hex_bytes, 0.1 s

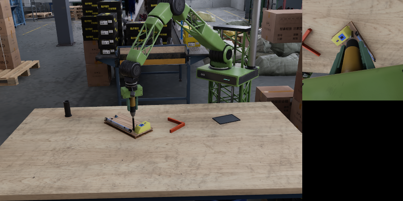R -127 680 1594, -1 100 3, -93 0 -38, 34. Base. Camera 845, -1 37 93, 100 3 0

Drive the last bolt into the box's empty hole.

800800800800800800C54800800800
